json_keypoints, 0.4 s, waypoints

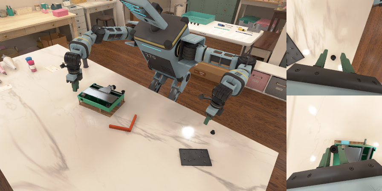R 694 -189 135, 7 -10 -99, -87 -49 -1, 24. L 347 555 80, 0 -14 -99, -100 0 0, 42. Base. Camera 1161 777 827, -60 -52 -60, -65 76 1
{"right": {"points": [685.6, -177.2, 254.3, 713.0, -178.5, 135.4, 674.7, -200.1, 134.9]}, "left": {"points": [346.2, 571.9, 199.2, 315.7, 555.1, 80.3, 377.6, 555.2, 80.5]}, "base": [0.0, 0.0, 0.000]}

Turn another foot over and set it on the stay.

{"right": {"points": [686.9, -175.6, 254.8, 704.0, -184.5, 136.0, 686.7, -194.5, 135.9]}, "left": {"points": [339.0, 600.2, 176.5, 308.2, 599.4, 56.5, 370.1, 599.4, 56.6]}, "base": [0.0, -0.3, 0.000]}
